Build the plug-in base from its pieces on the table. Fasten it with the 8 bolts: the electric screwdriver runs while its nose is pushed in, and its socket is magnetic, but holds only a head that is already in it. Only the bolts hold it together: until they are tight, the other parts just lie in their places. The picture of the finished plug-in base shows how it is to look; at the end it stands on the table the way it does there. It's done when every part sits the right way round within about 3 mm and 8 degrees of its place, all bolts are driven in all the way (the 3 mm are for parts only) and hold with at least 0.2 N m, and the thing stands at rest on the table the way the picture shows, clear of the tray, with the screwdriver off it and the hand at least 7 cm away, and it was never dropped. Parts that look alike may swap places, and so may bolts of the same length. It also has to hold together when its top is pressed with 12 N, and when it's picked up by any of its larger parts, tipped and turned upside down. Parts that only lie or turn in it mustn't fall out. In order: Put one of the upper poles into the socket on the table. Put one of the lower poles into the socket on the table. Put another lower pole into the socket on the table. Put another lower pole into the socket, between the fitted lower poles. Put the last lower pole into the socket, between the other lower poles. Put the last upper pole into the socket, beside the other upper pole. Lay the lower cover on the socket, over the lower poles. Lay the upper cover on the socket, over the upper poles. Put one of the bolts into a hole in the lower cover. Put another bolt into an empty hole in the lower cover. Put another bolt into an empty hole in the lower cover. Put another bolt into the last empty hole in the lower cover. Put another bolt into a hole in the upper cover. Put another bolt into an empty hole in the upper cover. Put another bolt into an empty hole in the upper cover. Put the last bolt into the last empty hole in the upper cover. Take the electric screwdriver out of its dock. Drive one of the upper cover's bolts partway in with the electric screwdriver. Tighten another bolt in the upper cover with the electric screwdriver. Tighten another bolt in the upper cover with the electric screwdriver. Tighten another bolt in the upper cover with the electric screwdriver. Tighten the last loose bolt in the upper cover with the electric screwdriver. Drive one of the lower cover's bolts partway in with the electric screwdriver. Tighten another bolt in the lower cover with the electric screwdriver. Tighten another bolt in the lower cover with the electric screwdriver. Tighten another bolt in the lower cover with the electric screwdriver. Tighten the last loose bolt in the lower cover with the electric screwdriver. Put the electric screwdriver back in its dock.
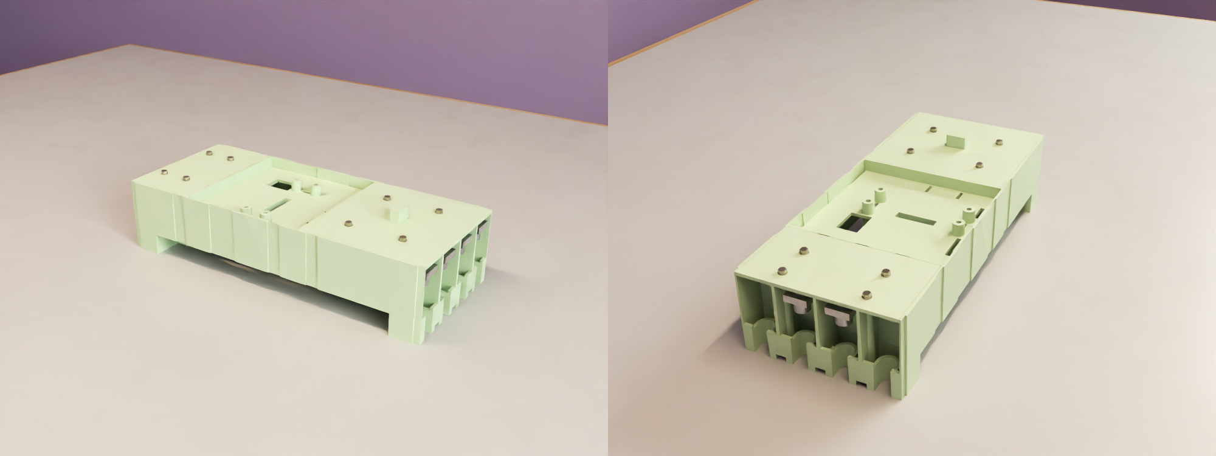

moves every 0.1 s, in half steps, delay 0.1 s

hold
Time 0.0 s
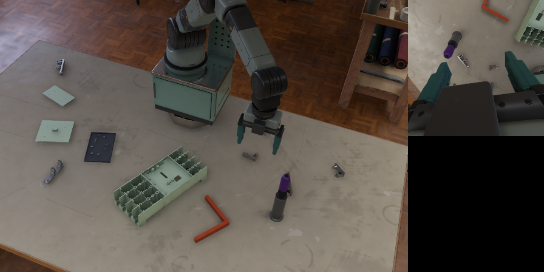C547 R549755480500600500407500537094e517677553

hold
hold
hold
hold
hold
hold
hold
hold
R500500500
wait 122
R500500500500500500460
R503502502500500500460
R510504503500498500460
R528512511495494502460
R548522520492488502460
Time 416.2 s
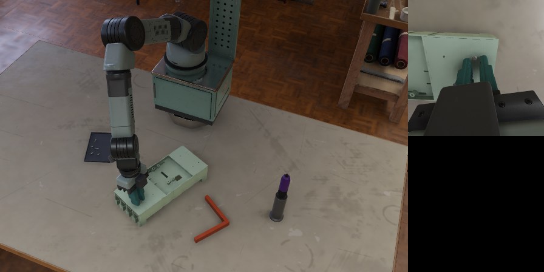C547 R460823478513599489446497416016e450704539

hold
hold
hold
hold
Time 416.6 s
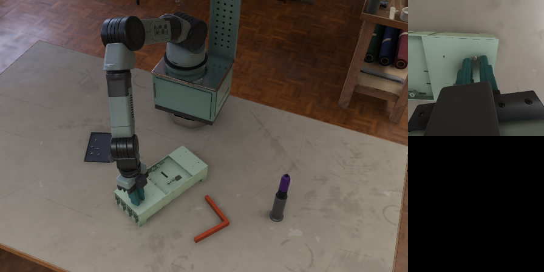C547 R460823478513599489446497416016e450704539

hold
hold
hold
hold
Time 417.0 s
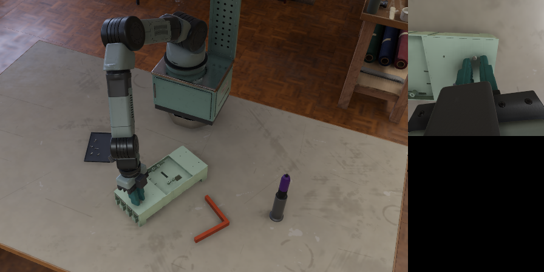C547 R460823478513599489446497416016e450704539

hold
hold
hold
hold
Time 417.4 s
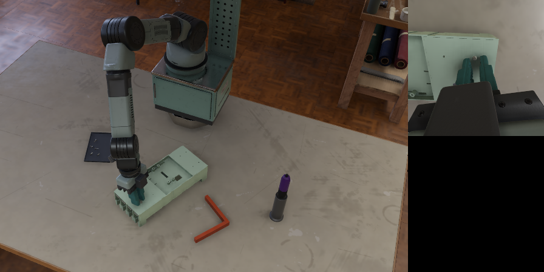C547 R460823478513599489446497416016e450704539

hold
hold
hold
hold
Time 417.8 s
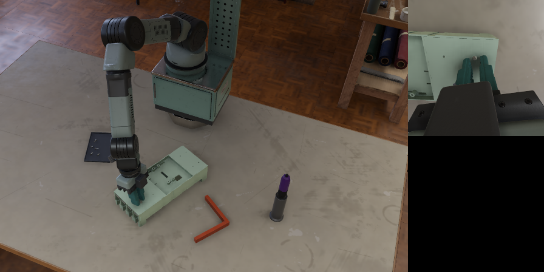C547 R460823478513599489446497416016e450704539

hold
hold
hold
hold
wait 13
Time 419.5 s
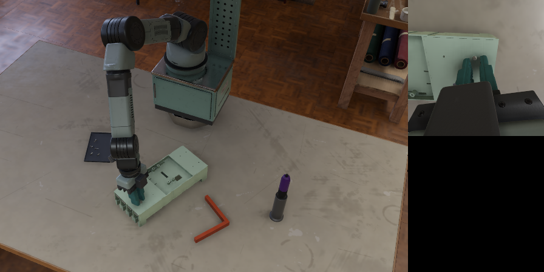C547 R460823478513599489446497416016e450704539

hold
hold
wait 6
R500498500
R496486503501500498500
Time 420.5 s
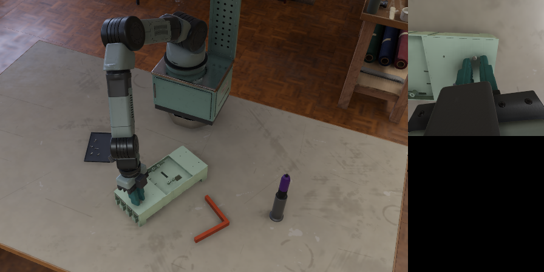C547 R460823478513599489446497416016e450704539

R491470509505504498506
R474466527516516495500
R457470545529528493500
R440484563541538496500
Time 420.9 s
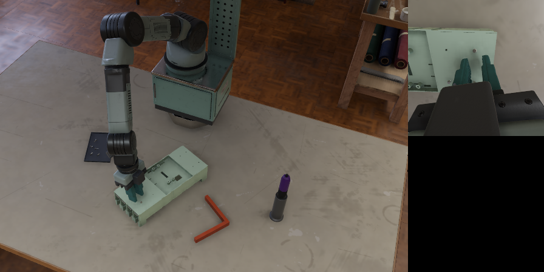C547 R457818480514599493442502419022e449702542

R430498573550544496500
R427510581556548499500
R426516583555548503500
R430518589557548509500
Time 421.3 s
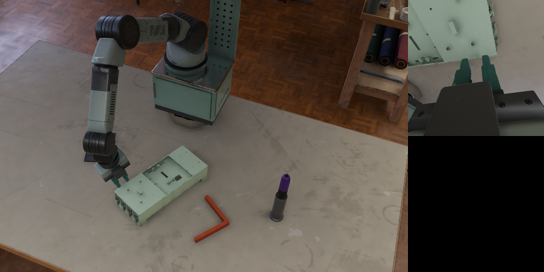C547 R443817495518596521421527445022e445706542

R433518595559546513500
R440520595562544516500
R444524592562540521500
R446530593560536524500
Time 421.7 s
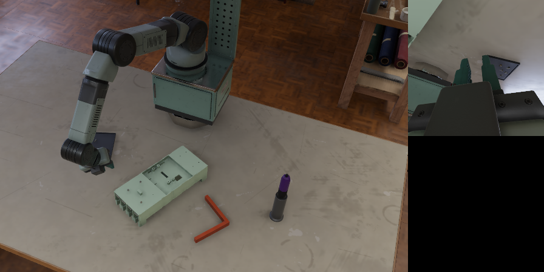C547 R429821514523582552407534489022e442718538

R446534593561534527500
R454538587556530527500
R465540572548522525500
R479538555533514518500
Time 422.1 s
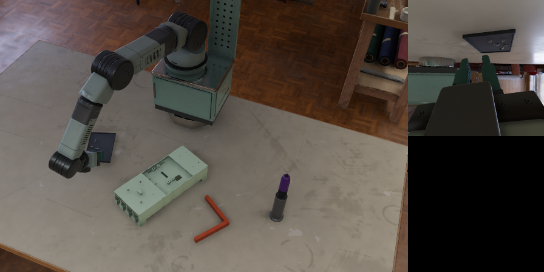C547 R418827533527559576404513524022e440737535

R491532536517508510500
R497518517507502504500
R501508507
hold
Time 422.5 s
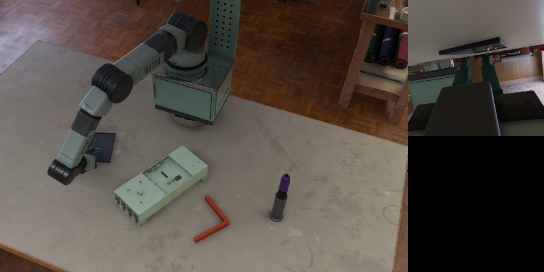C547 R415834542528549583405500532022e438748535

R499500502500500500500
R500500500
hold
hold
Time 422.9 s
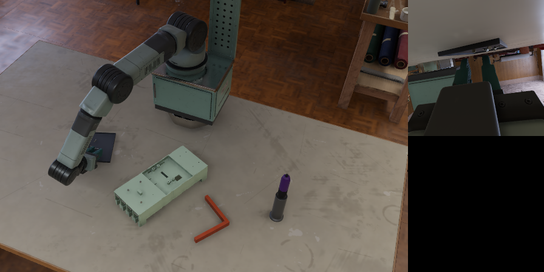C547 R415834542528548583405500532022e439748535

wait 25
R500500500500500500490
hold
R498500499
hold
hold
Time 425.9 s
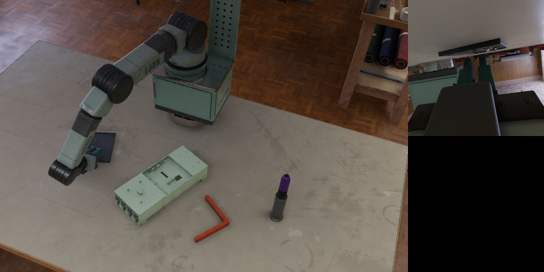C547 R415834542528549583405500532012e439748535

hold
R501502503
R503506504
R502510505
R502512505
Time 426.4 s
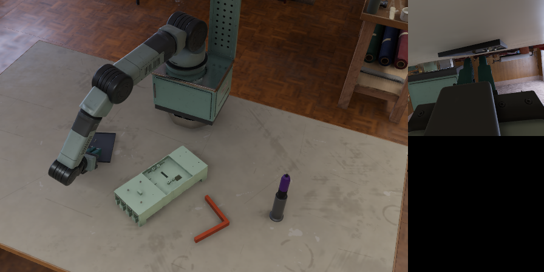C547 R415834542528548583405500532012e439748535

R501512507
R501512507
R502508505
R501504503
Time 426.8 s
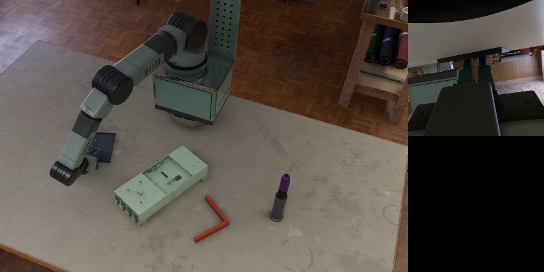C547 R416837543528548583405500532012e438749535

hold
R500502500500500500488
hold
hold
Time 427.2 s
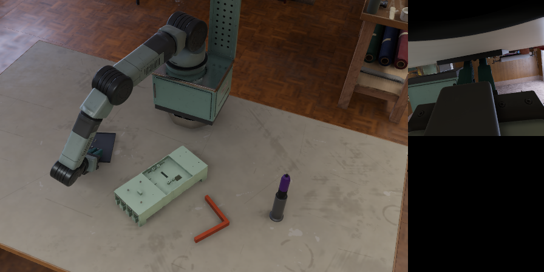C547 R416837544528548583405500532007e438750536

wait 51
R500500500
R500496500
R501486498498500499500
R502474492494498499500
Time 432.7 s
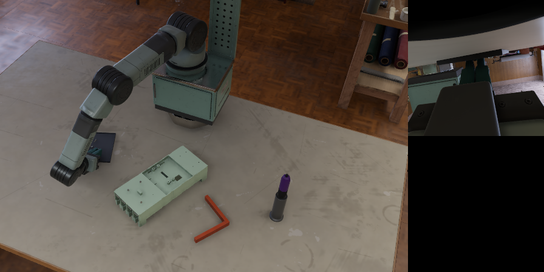C547 R416837544528548583405500532006e438749535

R513464477485494494500
R525460459472490489500
R544458438460486485500
R556460424452480483500
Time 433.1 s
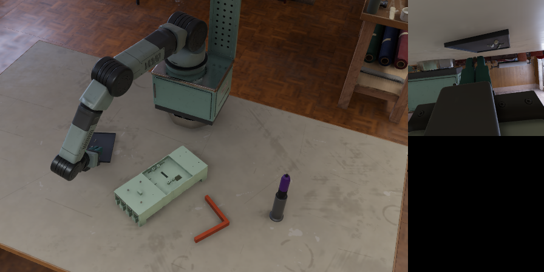C547 R418830539527556579404507527006e439738535

R560466417448476482500
R562470418445474483500
R564476421446472486500
R571478423447470489500
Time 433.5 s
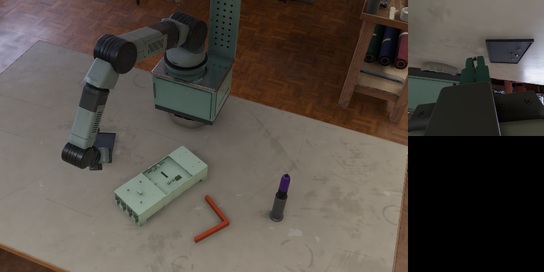C547 R431823523523578558403525505006e444718537

R573480426448468491500
R579480425447466493500
R577484428449466497500
R578490429450466500500
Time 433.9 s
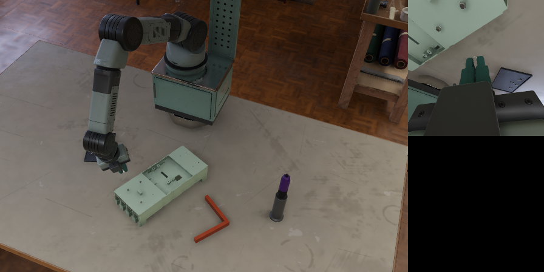C547 R446819507519594530408527471006e449702541

R578496434450466504500
R575502439453466506500
R564510451459470507500
R549516465469478506500
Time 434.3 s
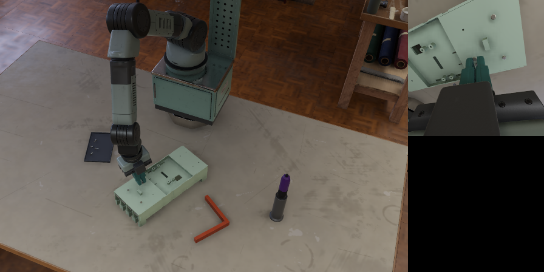C547 R462818493513599500419511442006e455695543

R528518479482488504500
R511516488
R500512496
R498506499500500500500
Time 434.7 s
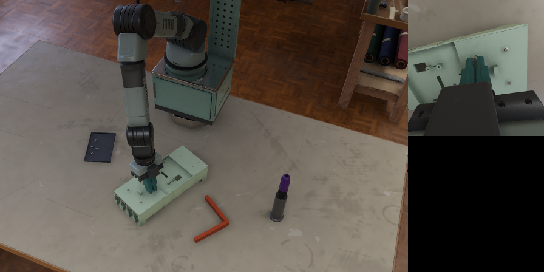C547 R470821488511598486426499433006e459695540

hold
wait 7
R500502500
R501504498
hold
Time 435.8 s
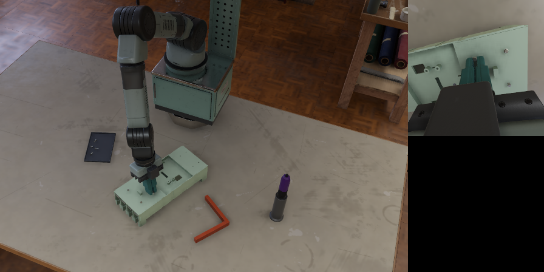C547 R469822487511598486426499433006e458696540

hold
hold
R501500503
R499502502
R497502501
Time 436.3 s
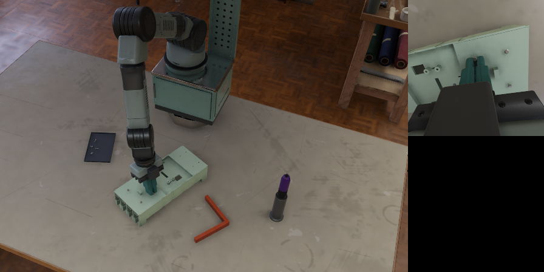C547 R470822488511598486426499433006e459696540

hold
hold
hold
hold
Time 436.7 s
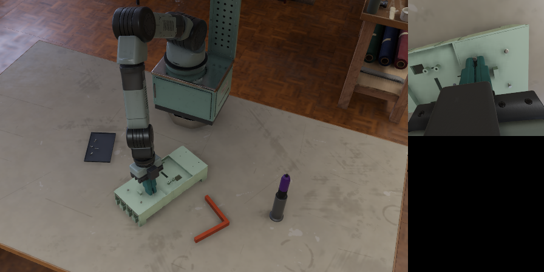C547 R469823488511598486426499433006e458696540

hold
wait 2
R500502500
hold
hold
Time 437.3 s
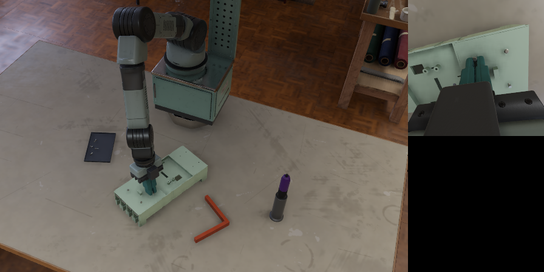C547 R469823488511598486426499433006e458696540

R498502499
hold
hold
R500502500499500502514
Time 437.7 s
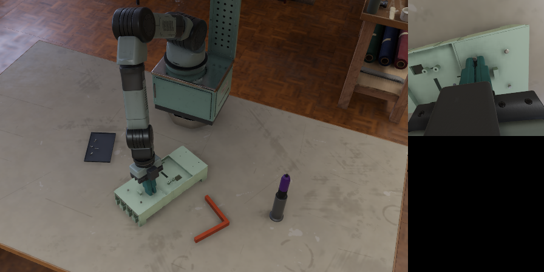C547 R469823487511598486426499433006e458697540

hold
hold
hold
hold
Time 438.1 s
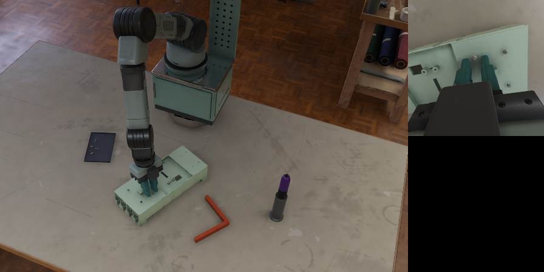C547 R469823487511598486426498433020e459696540

hold
hold
hold
hold
